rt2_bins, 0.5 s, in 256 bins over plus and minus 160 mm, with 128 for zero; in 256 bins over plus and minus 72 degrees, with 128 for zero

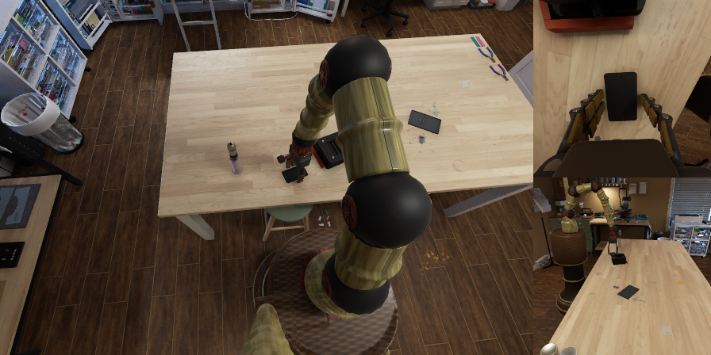R 490 15 21, -1 1 -100, -95 -30 1, 74. Base. Camera 38 186 980, 41 -4 -91, -9 -100 0

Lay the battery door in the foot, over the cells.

0 128 128 128 128 128 128 147 128 128 128
